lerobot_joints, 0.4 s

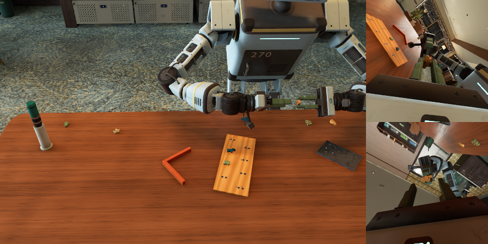R joints 78 46 -60 109 -36 37 -125, 469 -32 194, 0 100 0, -71 0 -71, 56. L joints 72 42 -52 109 -46 39 -27, 468 26 195, 0 -100 -1, -71 -1 70, 21. Torso joints 364. Base. Camera 1445 -440 893, -78 1 -63, 2 100 0
{"right_j1.pos": 77.5, "right_j2.pos": 45.9, "right_j3.pos": -59.9, "right_j4.pos": 109.0, "right_j5.pos": -35.7, "right_j6.pos": 36.6, "right_j7.pos": -125.0, "right_grip.pos": 51, "left_j1.pos": 72.3, "left_j2.pos": 42.4, "left_j3.pos": -52.4, "left_j4.pos": 109.3, "left_j5.pos": -46.3, "left_j6.pos": 39.4, "left_j7.pos": -26.9, "left_grip.pos": 19, "t1.pos": 363.9, "forward.pos": 0.0, "left.pos": 0.0, "turn_left.pos": 0.0}

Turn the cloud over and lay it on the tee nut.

{"right_j1.pos": 77.6, "right_j2.pos": 45.9, "right_j3.pos": -60.0, "right_j4.pos": 109.0, "right_j5.pos": -35.7, "right_j6.pos": 36.5, "right_j7.pos": -124.9, "right_grip.pos": 51, "left_j1.pos": 73.2, "left_j2.pos": 40.7, "left_j3.pos": -53.9, "left_j4.pos": 109.3, "left_j5.pos": -47.5, "left_j6.pos": 37.5, "left_j7.pos": -25.3, "left_grip.pos": 13, "t1.pos": 363.9, "forward.pos": 0.0, "left.pos": 0.0, "turn_left.pos": 0.0}
